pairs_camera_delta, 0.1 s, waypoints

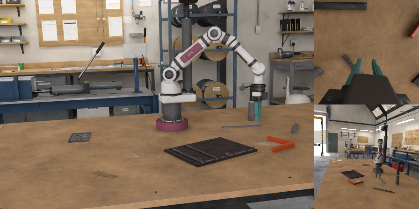R 506 70 1673, 3 99 17, -53 16 -83, 31. Camera 447, -3 -98 -18

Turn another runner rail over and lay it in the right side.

position x=+30 y=+0 z=+51 rotation rx=-0.4 ry=-24.6 rz=-4.6 grip=-1
